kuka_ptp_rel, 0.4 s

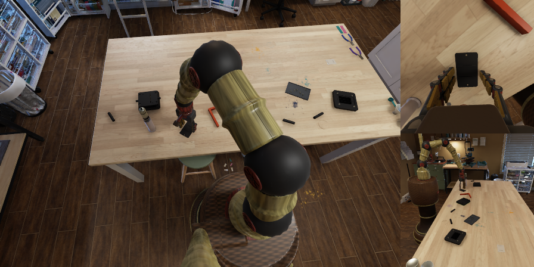R joints -24 22 46 87 0 24 59, 509 216 33, 0 0 -100, -58 -82 0, 67. Torso joints 249. Base. Camera 39 190 958, 41 -4 -91, -9 -100 0

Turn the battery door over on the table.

PTP_REL {A1 -0.19, A2 0.56, A3 0.05, A4 -0.36, A5 -0.08, A6 -0.11, A7 0.52}
